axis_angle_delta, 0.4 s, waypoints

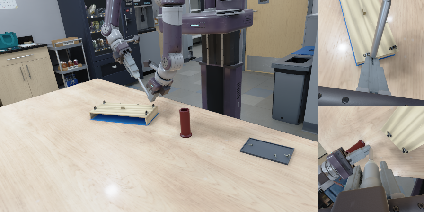R 433 -51 229, 1 64 -76, -29 -73 -62, 35. L 433 52 125, 0 -64 -77, -100 0 0, 1. Base. Camera 1031 804 487, -59 -70 -39, -73 67 -10

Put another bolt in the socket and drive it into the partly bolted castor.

right position: 0.0 -0.1 0.0; rotation: 0.02 0.65 -0.76 16.8; gripper: 0.0
left position: 0.0 0.0 0.0; rotation: 0.13 -0.40 0.91 0.1; gripper: 0.0
base: 0.0 0.0 0.0
